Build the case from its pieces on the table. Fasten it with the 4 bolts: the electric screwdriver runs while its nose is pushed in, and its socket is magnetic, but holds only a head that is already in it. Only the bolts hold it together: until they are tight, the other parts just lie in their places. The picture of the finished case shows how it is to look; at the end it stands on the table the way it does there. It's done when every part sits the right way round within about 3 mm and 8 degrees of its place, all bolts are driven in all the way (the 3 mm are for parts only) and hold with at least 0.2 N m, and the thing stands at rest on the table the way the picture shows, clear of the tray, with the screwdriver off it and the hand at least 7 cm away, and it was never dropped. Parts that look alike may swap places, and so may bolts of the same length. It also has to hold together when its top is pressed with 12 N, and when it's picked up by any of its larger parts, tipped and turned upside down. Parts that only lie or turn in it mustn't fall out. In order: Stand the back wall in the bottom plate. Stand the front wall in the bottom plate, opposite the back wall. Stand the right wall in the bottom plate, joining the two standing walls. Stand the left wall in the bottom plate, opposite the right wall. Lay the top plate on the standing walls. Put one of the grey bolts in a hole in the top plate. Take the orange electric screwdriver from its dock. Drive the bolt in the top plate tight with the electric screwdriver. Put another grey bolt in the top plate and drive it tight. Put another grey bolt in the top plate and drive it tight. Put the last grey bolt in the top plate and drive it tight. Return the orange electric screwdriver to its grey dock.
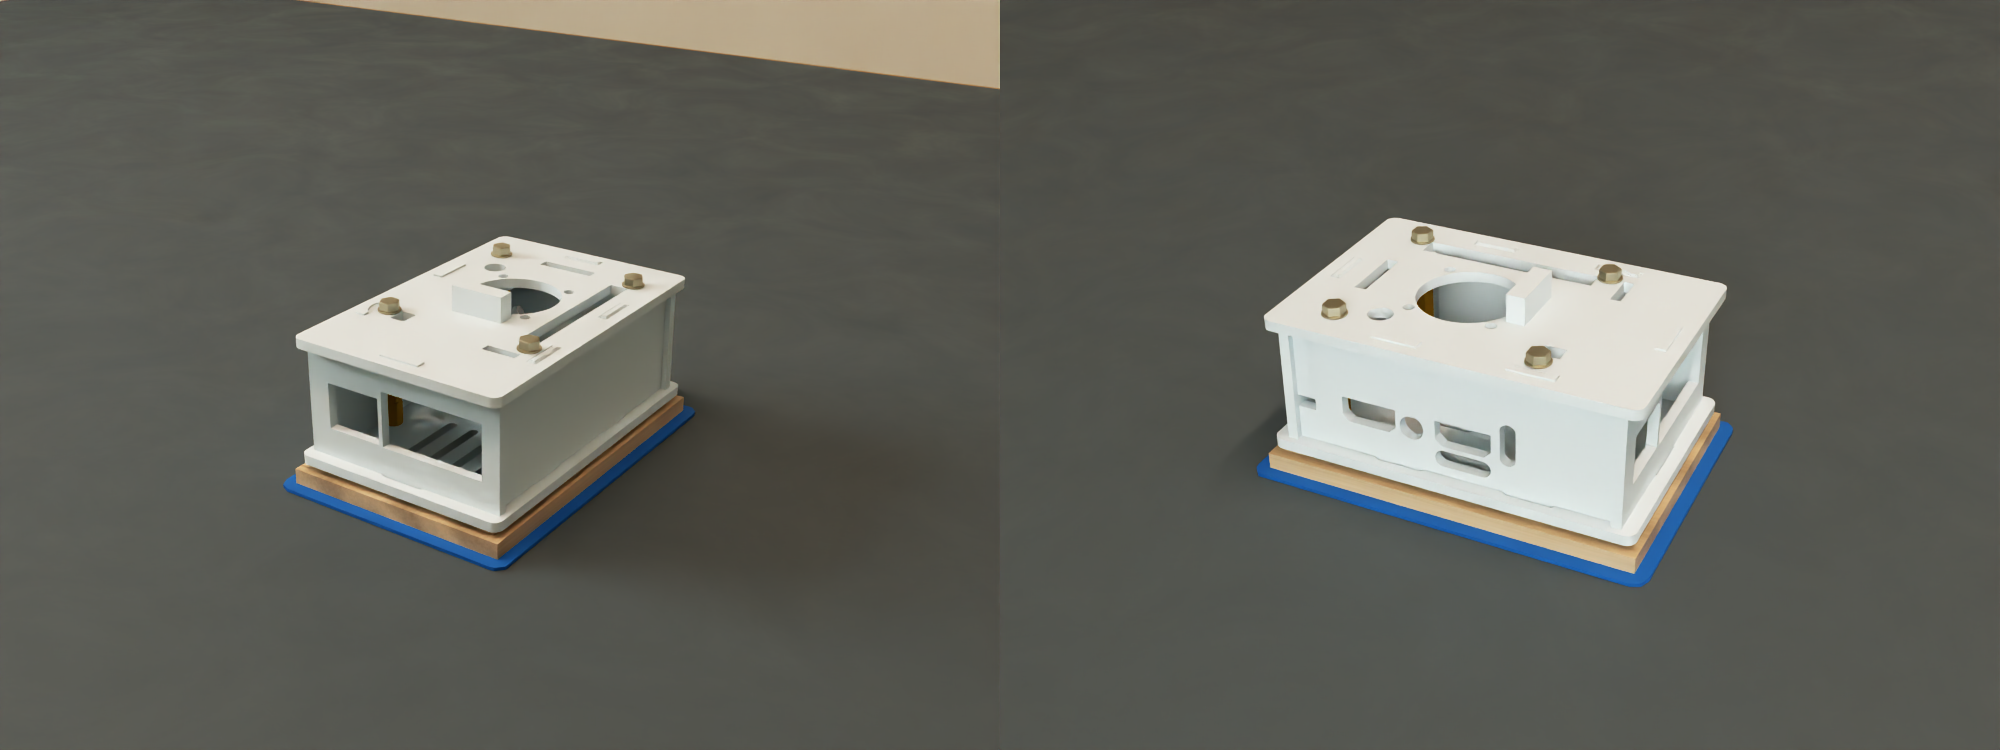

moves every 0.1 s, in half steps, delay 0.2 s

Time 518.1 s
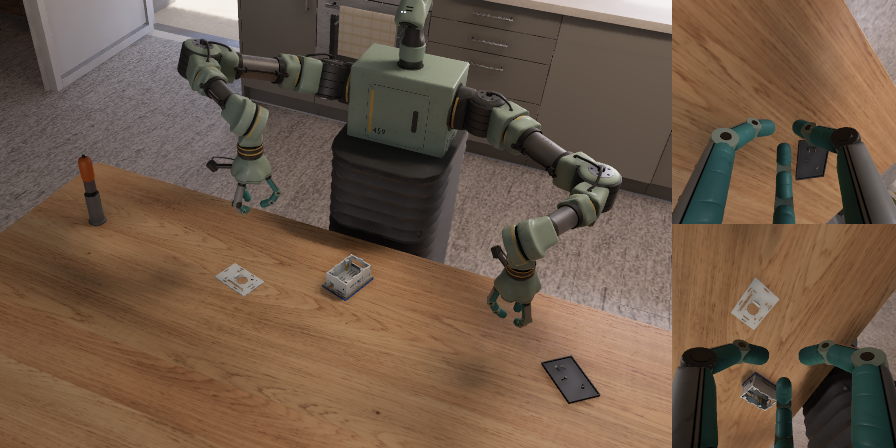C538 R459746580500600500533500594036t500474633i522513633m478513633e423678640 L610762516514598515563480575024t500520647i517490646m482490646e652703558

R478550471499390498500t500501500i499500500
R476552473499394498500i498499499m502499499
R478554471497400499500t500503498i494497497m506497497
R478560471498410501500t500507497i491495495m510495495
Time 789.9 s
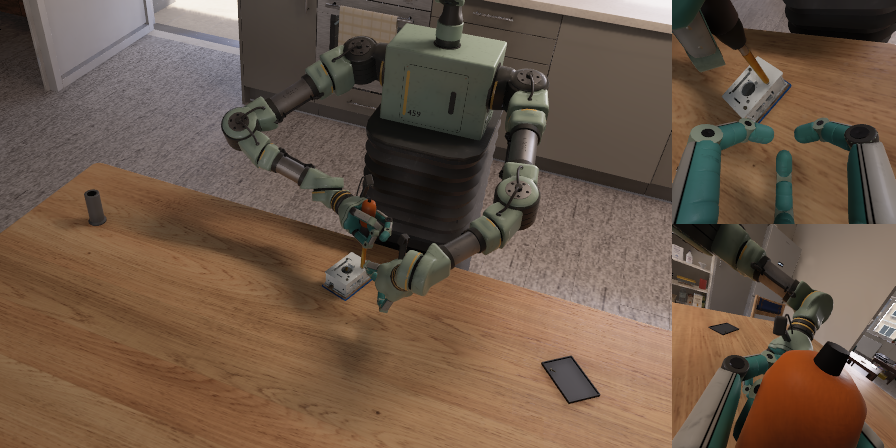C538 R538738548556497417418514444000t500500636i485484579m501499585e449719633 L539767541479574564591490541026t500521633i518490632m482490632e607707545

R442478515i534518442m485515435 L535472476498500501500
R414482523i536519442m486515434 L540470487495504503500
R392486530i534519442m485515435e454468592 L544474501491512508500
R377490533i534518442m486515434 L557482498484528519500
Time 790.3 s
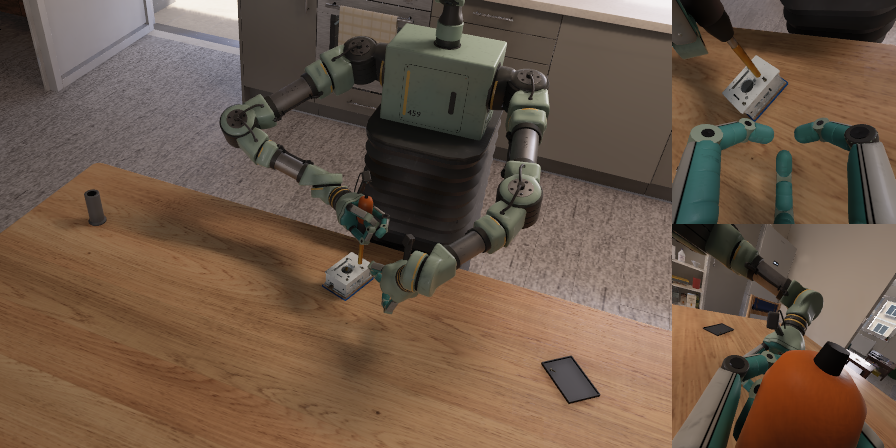C538 R533735548552496415416514448000t500500636i485484579m501499585e445717638 L543765537478574563590491542026t500521633i518490632m482490632e610705544

R368494534i536519442m485515435 L575488485473544528500
R367496533i534518440m486515434e466464603 L596494471464560536500
R367498533i535519442m485515435 L612494462458572541500
R370494536i535518442m486515434 L620496456456580542500
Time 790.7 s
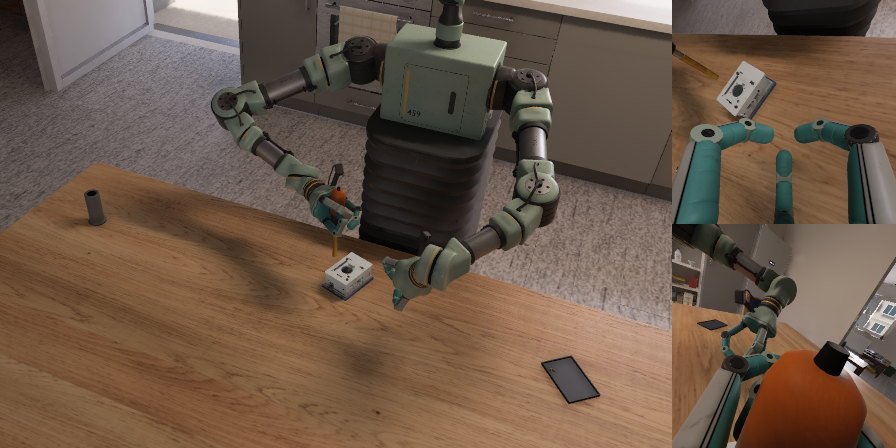C538 R514734553552496414416514448000t500500636i485484579m501499585e439712655 L551762536480578559596503529026t500521633i518490632m482490632e621702542

R373492538i536519442m485515435 L624496454455586540500
R384492536503500501500i534518440m486515434 L625498453456590538500
R396492532i535519442m485515435 L625496453456592535500
R418494525m486515434 L625496453457594532500
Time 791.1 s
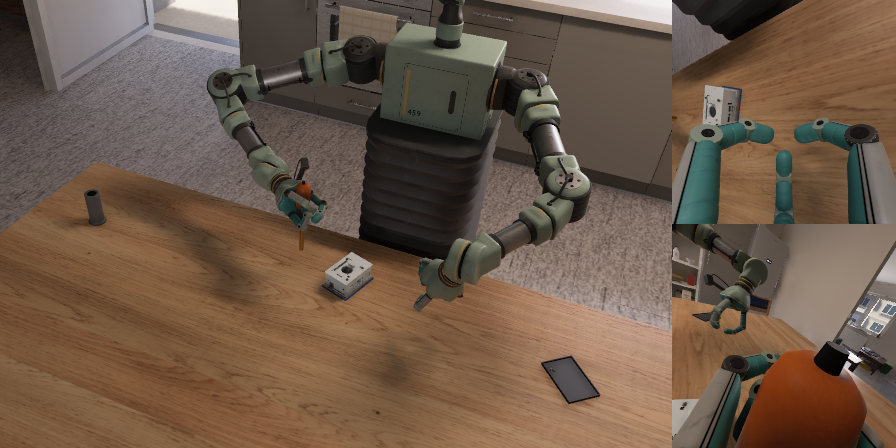C538 R494734558551497414415513449000t500500636i485484579m501499585e435704667 L569762528484586548595526485026t500521633i518490632m482490632e636697542

R436496520i536519442m485515435 L625498453459596528500
R457496512i535519442m486515434 L625496453461598524500
R471496508i534518442m485515435 L626496455461598522500
Ri536519442m486515434 L625494453462600516500
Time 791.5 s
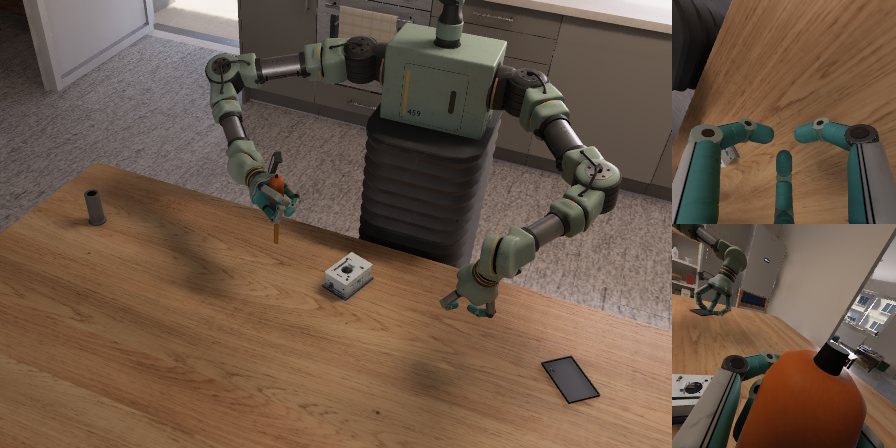C538 R481734562551497414415514449000t500500636i485484579m501499585e434700672 L587762521489593534571532437026t500521633i518490632m482490632e650692544

Ri534518440m485515435 L624496454463600513500
R499496503i535519442m486515434 L624498454465602509500
Rm485515435 L622502455467600505500
Ri536519442m486515434 L618510456470594501500
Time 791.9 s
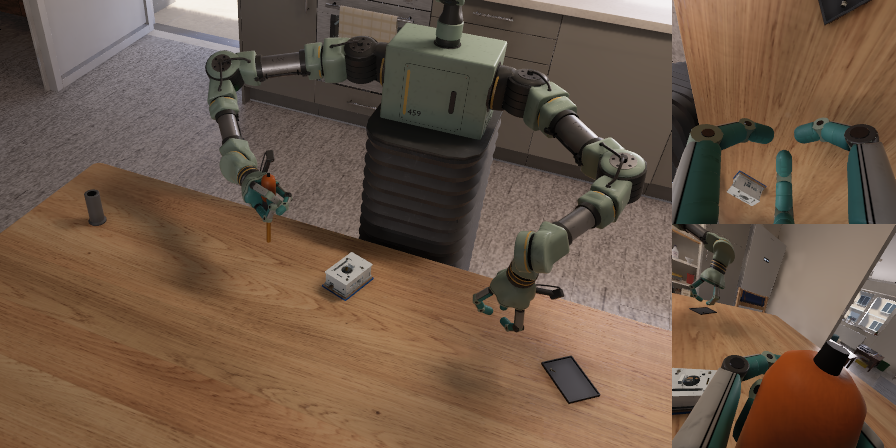C538 R478734562551497414415514449000t500500636i485484579m501499585e434699672 L606762513494598520526521406026t500521633i518490632m482490632e663688548

Ri534518440m485515435 L608522460473584499500
Ri535519442m486515434 L596542463479568497500
Rm485515435 L585560468483554497500
Ri536519442m486515434 L568576475491536497500
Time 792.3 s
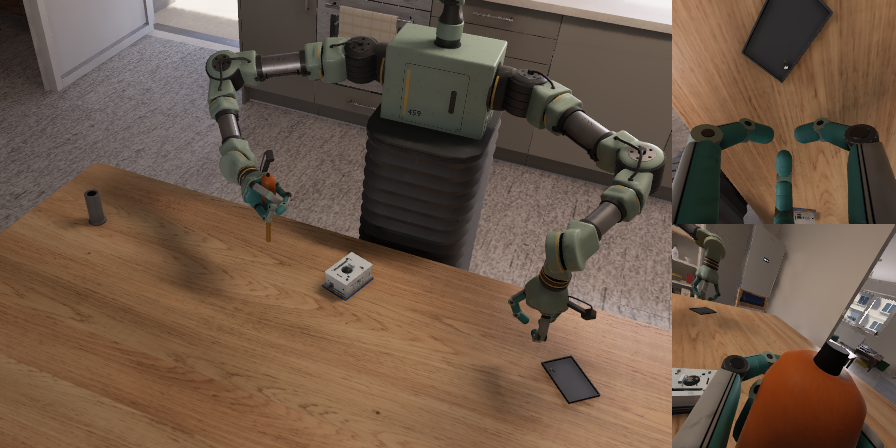C538 R478734562551497414415514449000t500500636i485484579m501499585e434699672 L624764506498600506479506402026t500521633i518490632m482490632e672687553

Ri535519442m485515435 L552582481
Ri534518442m486515434 L535576488497510499500
R501496502i536519442m485515435 L522562493
Ri534518440m486515434 L512542497
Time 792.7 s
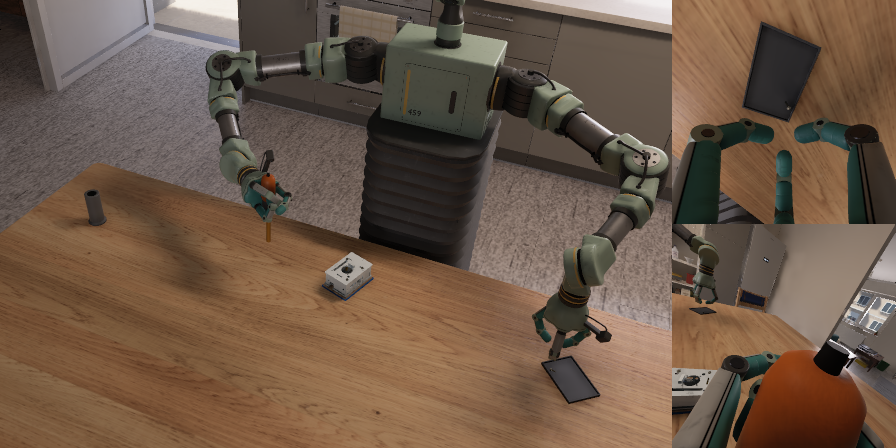C538 R478734562551497414415514449000t500500636i485484579m501499585e434699672 L634776501500600501460501408026t500521633i518490632m482490632e673693554

Ri535519442m485515435 L507526500
Rm486515434
Ri536519442m485515435
Ri534518440m486515434 L501500502
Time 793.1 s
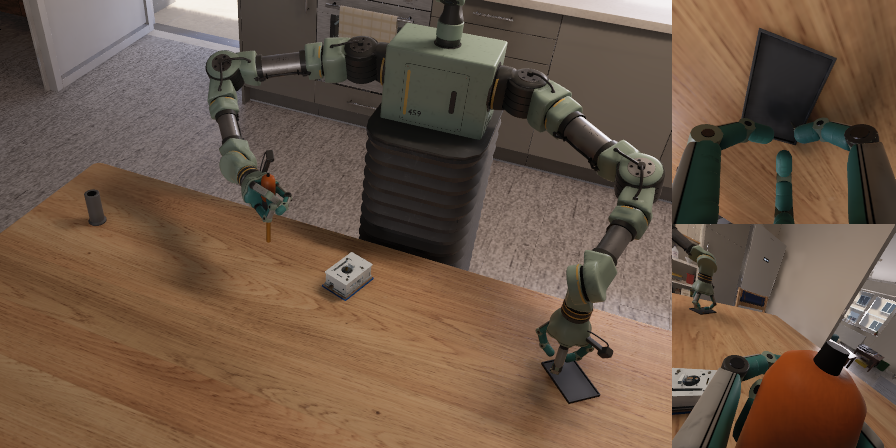C538 R478734562551497414415514449000t500500636i485484579m501499585e434699672 L636783500500600501459501409026t500521633i518490632m482490632e672696554

Ri535519442m485515435
Rm486515434
Ri536519442m485515435
Ri535519442m486515434
Ri534518442m485515435
Ri536519442m486515434
Ri534518440m485515435
Ri535519442m486515434
Rm485515435
Ri536519442m486515434
Ri534518440m485515435
Ri535520442m486515434
Ri534518442m485515435
Ri536519442m486515434
Ri535519442m485515435
Ri534518442m486515434 L503492501t500504500i504498500m497498500
Ri536519442m485515435 L505482497
Ri534518440m486515434 L510468493t500506500i505497500m495497500
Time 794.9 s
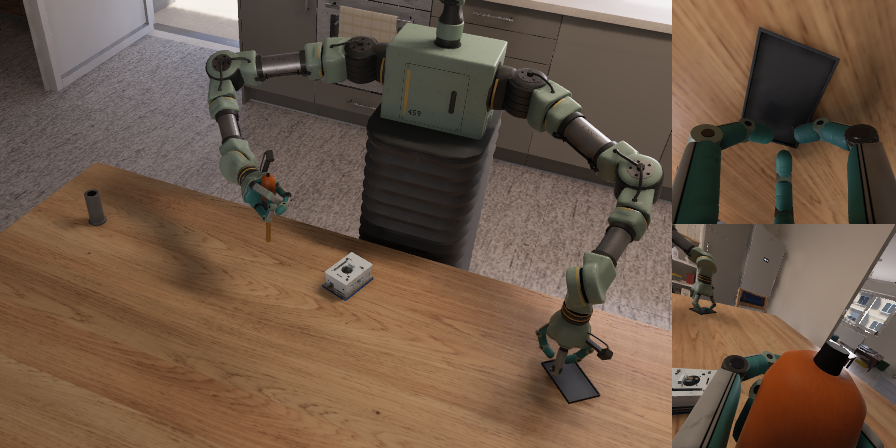C538 R478734562551497414415514449000t500500636i485484579m501499585e434699672 L636784500500600501459501409026t500521633i518490632m482490632e672696554

Ri535519442m485515435 L514450488t500508500i507496500m493496500
Rm486515434 L516442484t500505500i505497500m495497500
Ri536519442m485515435 L516442484t500507504i508496505m492496505
Ri534518440m486515434 L515452487t500506504i507496506m493496506
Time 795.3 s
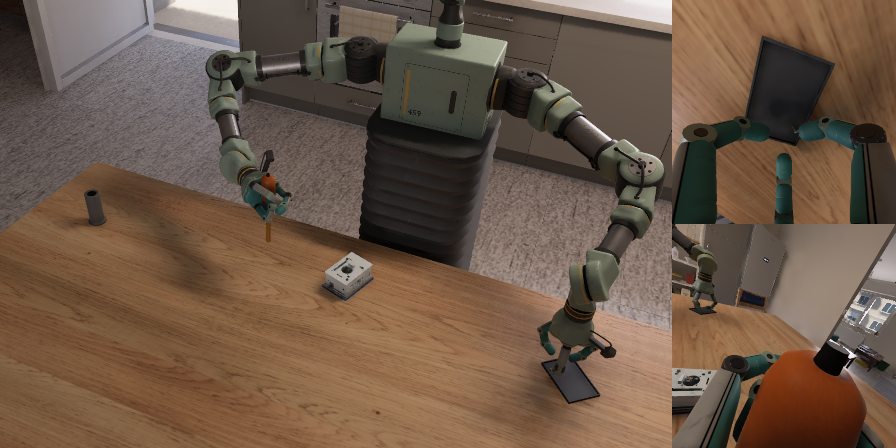C538 R478734562551497414415514449000t500500636i485484579m501499585e434699672 L637779499500600501459501409041t500529632i524486632m476486632e673693554

Ri535520442m485515435 L512466492t500506505
Ri534518442m486515434 L508478494
Ri536519442m485515435 Lt500503503
Ri535519442m486515434
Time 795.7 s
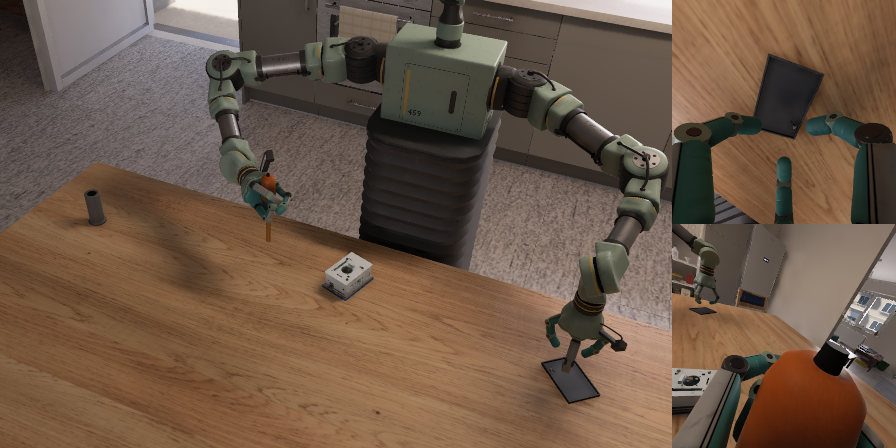C538 R478734562551497414415514449000t500500636i485484579m501499585e434699672 L639772497500600501459501409057t500536637i532482638m468482638e674690554

Ri534518442m485515435 Lt500499500
Ri536519442m486515434 Lt500499499
Ri534518440m485515435
Ri535519442m486515434
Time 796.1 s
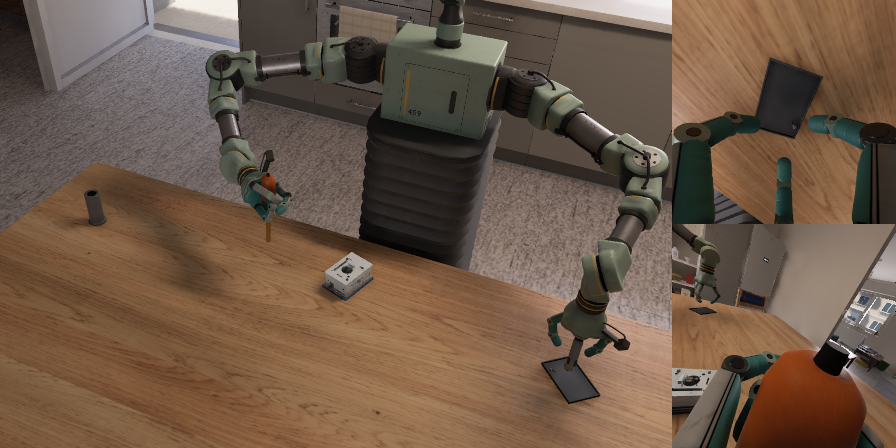C538 R478734562551497414415514449000t500500636i485484579m501499585e434699672 L640772496500600501459501409058t500538639i532482638m468482638e673690554

Rm485515435
Ri536519442m486515434
Ri534518440m485515435
Ri535520442m486515434
Ri534518442m485515435
Ri536519442m486515434
Ri535519442m485515435
Ri534518442m486515434
Ri536519442m485515435
Ri534518440m486515434
Ri535519442m485515435 L499500503500496500500t500498498i497502496m503502496
Rm486515434 L493508505500484500500t500496497i497501499m503501499
Ri536519442m485515435 L487520506500468500500t500494498i492504498m508504498
Ri534518440m486515434 L477538509499446498500t500489496i486508495m514508495
Ri535520442m485515435 L470550513499430498500i486508494m513508494
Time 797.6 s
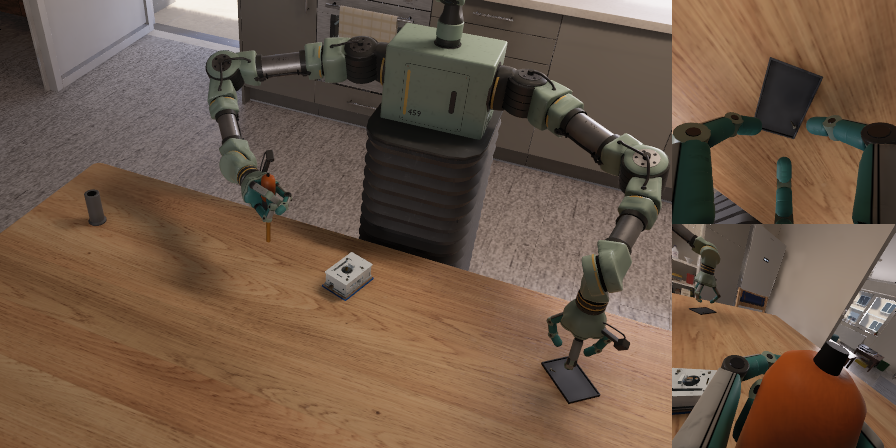C538 R478734562551497414415514449000t500500636i485484579m501499585e434699672 L639772496500600501463501407052t500534636i530483636m470483636e673691554

Ri534518442m486515434 L467552513497428499500t500488494i484510488m516510488
Ri536519442m485515435 L472546512498436501500t500490492i489507490m511507490
Ri534518440m486515434 L480532509498452501500t500488493i489507492m512506492
Ri535519442m485515435 L487522506500468500500t500502503i507495507m493495507
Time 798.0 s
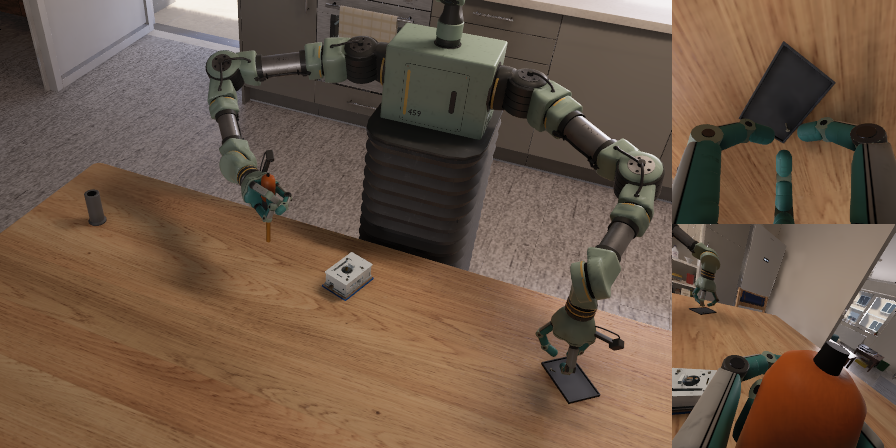C538 R478734562551497414415514449000t500500636i485484579m501499585e434699672 L635779498501600500495500400017t500521631i513493628m487493628e671696553

Rm486515434 L493512505500482500500i509494508m491494508
Ri536519442m485515435 Li510494508m490494507
Ri534518440m486515434 L499500503
Ri535520442m485515435
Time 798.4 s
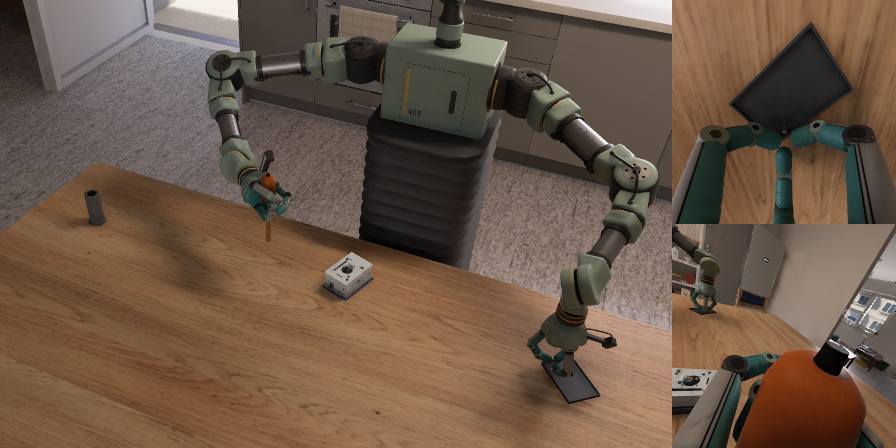C538 R478734562551497414415514449000t500500636i485484579m501499585e434699672 L633783498501600500513500401020t500520632i515491631m485491631e669698553

Ri535518442m486515434 Lm499500501
Ri536519442m485515435
Ri534518440m486515434
Ri535519442m485515435
Rm486515434
Ri536519442m485515435
Ri534518440m486515434
Ri535520442m485515435
Ri535518442m486515434
Ri536519442m485515435
Ri534518440m486515434
Ri535519442m485515435
Rm486515434 Lt500496500i497502500m503502500
Ri536519442m485515435 L501500502t500495500i496502500m504502500
Ri534518440m486515434 L501504502t500495500i496502500m505502500
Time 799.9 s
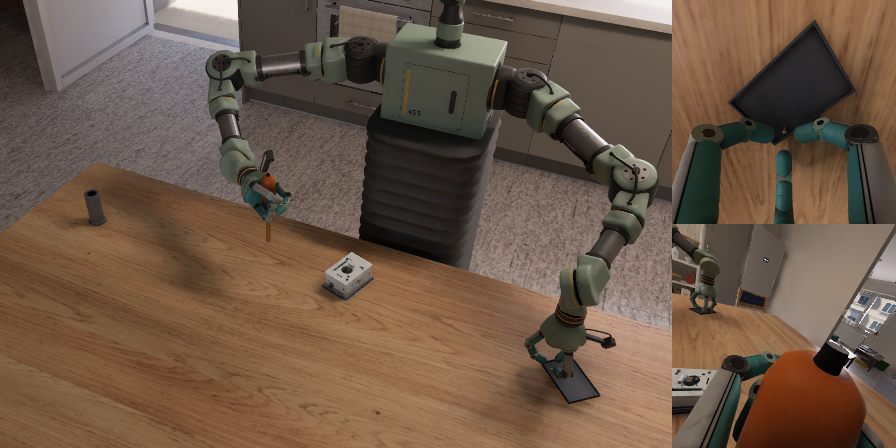C538 R478734562551497414415514449000t500500636i485484579m501499585e434699672 L633784498500600500513500401026t500521633i518490633m482490633e670698553

Ri535520442m485515435 L501510502t500496500i495502500m505503500
Ri535518442m486515434 L501512502t500496500i496502500m504503500
Ri536519442m485515435 L501512502t500496500i496503500m504503500
Ri534518440m486515434 L501512502t500496500i496503500m505503500
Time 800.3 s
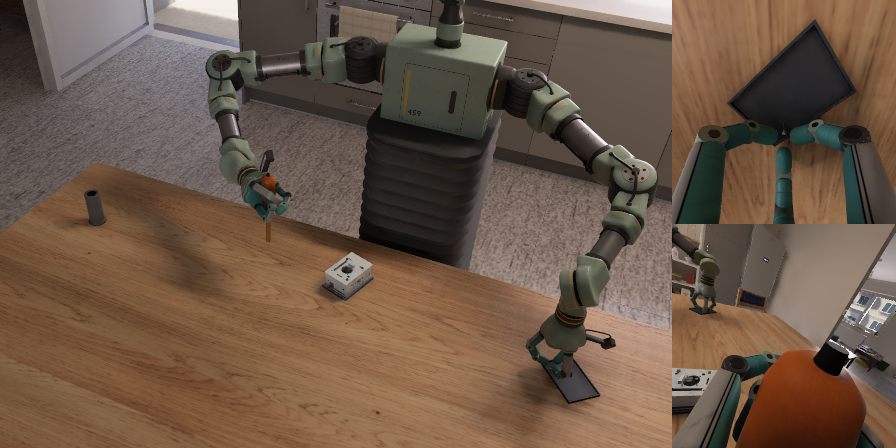C538 R478734562551497414415514449000t500500636i485484579m501499585e434699672 L633785498500600500514500401014t500515633i513492633m487492633e669699553

Ri535519442m485515435 L507508503t500496500i496503500m505502500
Rm486515434 L513504505t500496500i495502500m505503500
Ri536519442m485515435 L519500506t500495500i495502500m505503500
Ri534518440m486515434 L522498507t500495500i496502500
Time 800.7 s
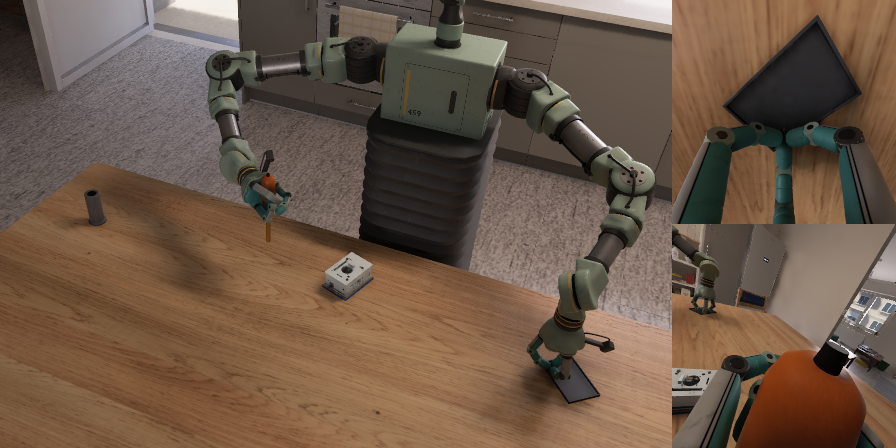C538 R478734562551497414415514449000t500500636i485484579m501499585e434699672 L633787498500600500513500401003t500510633i508495633m492495633e669700553

Ri535520442m485515435 L522498507t500498498i496502497m504502497
Ri535518442m486515434 L520498508t500496496i493504494m507504494
Ri536519442m485515435 L515490507t500499498i497502497m503502497
Ri534518440m486515434 L511482505t500501500i501500500m499499500
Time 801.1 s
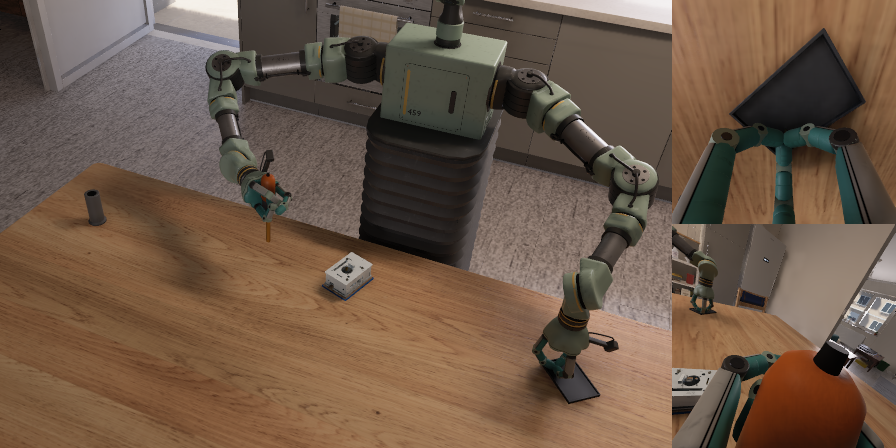C538 R478734562551497414415514449000t500500636i485484579m501499585e434699672 L636787499500600500513500401000t500508634i507496634m493496634e671699554

Ri535520442m485515435 L505476504t500502500i503499500m497498500
Ri535518443m486515434 L501476502t500507500i507496500m493495500
Ri536519442m485515435 Lt500512500i511493499m488493499
Ri534518440m486515434 Lm490494499
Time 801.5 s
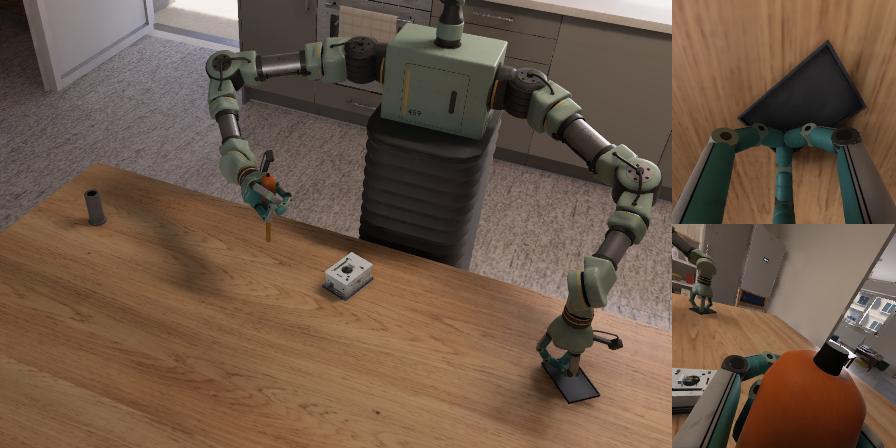C538 R478734562551497414415514449000t500500636i485484579m501499585e434699672 L637785499500600500513500401001t500509633i508496634m493496634e672698554

Ri535519442m485515435 L501494502m494497500
Ri535518442m486515434 Li502499500m498499500
Ri536519442m485515435
Ri534518440m486515434
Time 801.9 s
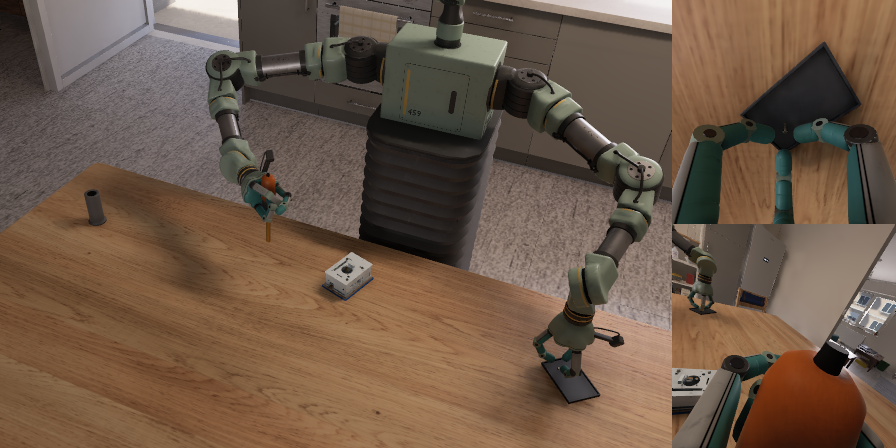C538 R478734562551497414415514449000t500500636i485484579m501499585e434699672 L637783499500600500513500401026t500521633i518489633m482490633e673697554

Ri535520442m485515435
Ri535518443m486515434
Rm485515435
Ri536519442m486515434
Ri535519442m485515435
Ri535518442m486515434
Ri536519442m485515435
Ri534518440m486515434
Rm485515435
Ri535520442m486515434
Ri535518443m485515435
Ri536519442m486515434
Ri534518440m485515435
Ri535520442m486515434
Ri535518443m485515435 L499498503500496500500
Ri536519442m486515434 L500500500500492500500
Ri534518440m485515435 L499500498
Ri535519442m486515434
Ri535518442m485515435
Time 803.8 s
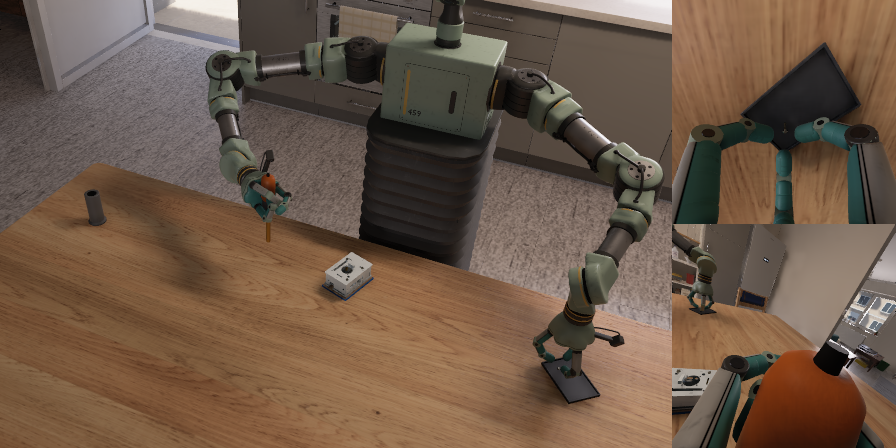C538 R478734562551497414415514449000t500500636i484484579m501499585e434699672 L637783499500600500516500401026t500522633i518489633m482490633e672698554

Ri536519442m486515434
Ri534518440m485515435
Ri535520442m486515434
Rm485515435
Ri535518443m486515434
Ri536519442m485515435
Ri535519442m486515434
Rm485515435
Rm486515434
Ri536519442m485515435
Ri534518440m486515434
Ri535520442m485515435
Ri535518442m486515434
Ri536519442m485515435
Ri534518440m486515434
Ri535520442m485515435
Ri535518443m486515434 Lt500494500i496503500m504502500
Rm485515435 Lt500496498i497502498m504502498
Ri536519442m486515434 Lt500492495i490506494m510506494
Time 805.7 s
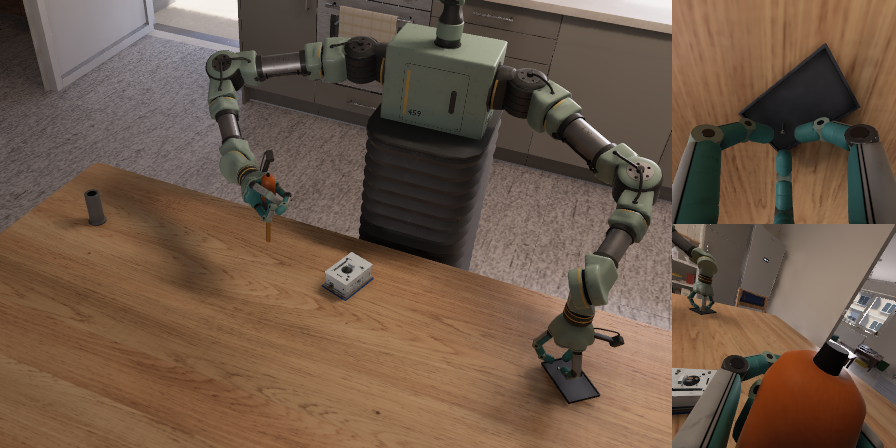C538 R478734562551497414415514449000t500500636i484484579m501499585e434699672 L637784499500600500517500401024t500520633i517490633m482490633e672698554

Ri535519442m485515435 Lt500489492i485508489m515509489
Ri535518442m486515434 Lt500490495m512507492
Ri536519442m485515435 Lt500494499i493504497m506504497
Rm486515434 L499500503t500507506i507495507m493495507
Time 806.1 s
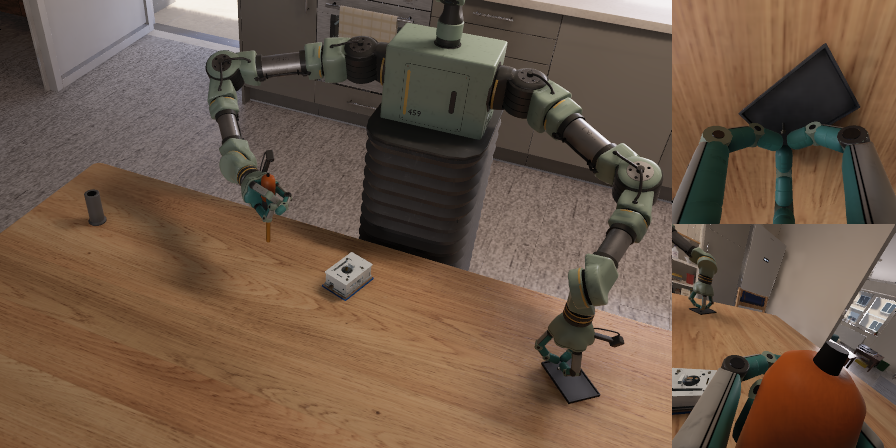C538 R478734562551497414415514449000t500500636i484484579m501499585e434699672 L637784499500600500517500401000t500509627i507497626m493497626e672698554

Ri534518440m485515435 L499508503
Ri535520442m486515434 L501516504
Ri535518443m485515435 L502518503t500502501
Ri536519442m486515434 L502518503
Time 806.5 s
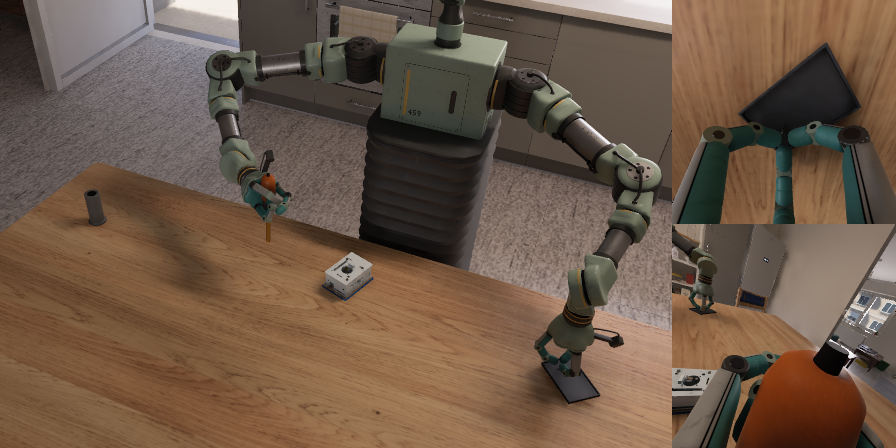C538 R478734562551497414415514449000t500500636i484484579m501499585e434699672 L637785499501600500517500401013t500516632i512493632m488493632e672698554

Ri534518440m485515435 L501516502498498501500i501500500
Ri535520442m486515434 L501512502
Ri535518443m485515435 L501508502
Ri536519442m486515434
